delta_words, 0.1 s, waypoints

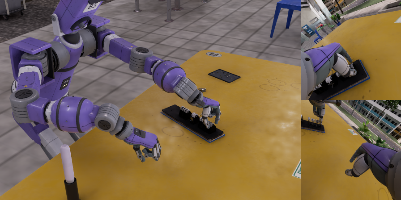R -28 804 1066, 12 99 8, 99 -11 -6, 17, tips 15 24 125, 15 70 125, 6 43 74, -10 40 66. L 225 844 1339, 12 99 -3, -80 8 -59, 17, tips 15 -24 125, 16 -69 126, 6 -43 74, -10 -40 66. Base. Camera 905, -2 48 88, 100 3 0

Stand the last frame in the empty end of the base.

R down 1 close 1t500500500i500500501m500500500r500500499 L left 1 up 18 away 2 open 1t500500500i500500500m500500500r500500500 B500500500
